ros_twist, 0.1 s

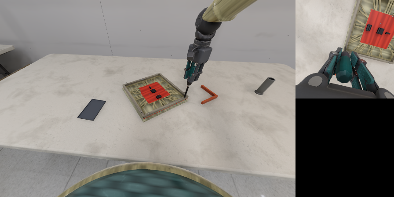R 628 -160 950, -1 -1 -100, 83 56 -1, 27. Base. Head 6 44. Camera 131 9 1259, 71 8 -70, 11 -99 0

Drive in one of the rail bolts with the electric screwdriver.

twist: {linear: {x: -0.003, y: -0.001, z: -0.004}, angular: {x: 0.00, y: 0.00, z: 0.00}}
gripper: {position: 0.001}
cmd_vel: {linear: {x: 0.000, y: 0.000}, angular: {z: 0.00}}
head: {pan: 0.00, tilt: 0.00}
